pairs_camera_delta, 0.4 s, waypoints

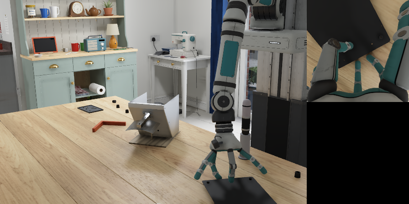R 248 251 1220, 6 100 -6, -13 7 99, 50, tips 0 -33 146, 113 -37 129, 20 27 147, -19 27 147, -113 -37 129. Base. Camera 571, -2 -97 -24

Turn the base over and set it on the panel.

position x=+3 y=+3 z=-3 rotation rx=+0.1 ry=+0.5 rz=+0.1 grip=-1 thumb thumb_x=+0 thumb_y=+0 thumb_z=+0 index index_x=+0 index_y=+0 index_z=+0 middle middle_x=-1 middle_y=-1 middle_z=+0 ring ring_x=+0 ring_y=+0 ring_z=+0 little little_x=+0 little_y=+0 little_z=+0 | base forward=+0 left=+0 turn_left=+0.0
